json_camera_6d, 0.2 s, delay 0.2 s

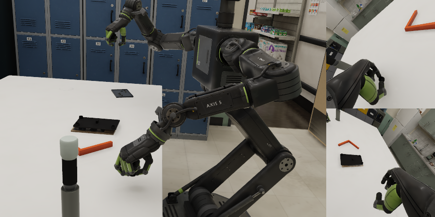R -223 -290 1505, -7 95 31, -74 16 -65, 15, tips 17 26 106, 17 68 107, 7 43 74, -10 41 66, -21 40 59. L -86 196 912, -6 95 31, 98 -1 21, 4, tips 18 -34 106, 18 -60 108, 6 -45 63, -10 -43 56, -22 -42 51. Base. Camera 507, 7 -95 -31
{"right": {"position": [-0.223, -0.290, 1.505], "rotation": [0.669, 0.278, -0.689, -0.740, 0.161, -0.653], "gripper": 0.015, "thumb": [0.017, 0.026, 0.106], "index": [0.017, 0.068, 0.107], "middle": [0.007, 0.043, 0.074], "ring": [-0.010, 0.041, 0.066], "little": [-0.021, 0.040, 0.059]}, "left": {"position": [-0.086, 0.196, 0.912], "rotation": [-0.203, -0.319, 0.926, 0.977, -0.005, 0.213], "gripper": 0.004, "thumb": [0.018, -0.034, 0.106], "index": [0.018, -0.060, 0.108], "middle": [0.006, -0.045, 0.063], "ring": [-0.010, -0.043, 0.056], "little": [-0.022, -0.042, 0.051]}, "base": [0.000, 0.000, 0.000]}

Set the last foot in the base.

{"right": {"position": [-0.223, -0.290, 1.505], "rotation": [0.669, 0.278, -0.689, -0.740, 0.161, -0.653], "gripper": 0.015, "thumb": [0.017, 0.025, 0.107], "index": [0.017, 0.069, 0.107], "middle": [0.007, 0.043, 0.074], "ring": [-0.010, 0.041, 0.066], "little": [-0.021, 0.040, 0.059]}, "left": {"position": [-0.103, 0.154, 0.976], "rotation": [-0.207, -0.317, 0.925, 0.976, -0.004, 0.217], "gripper": 0.000, "thumb": [0.019, -0.038, 0.104], "index": [0.018, -0.056, 0.105], "middle": [0.006, -0.045, 0.063], "ring": [-0.011, -0.044, 0.055], "little": [-0.022, -0.042, 0.051]}, "base": [0.000, 0.000, 0.000]}
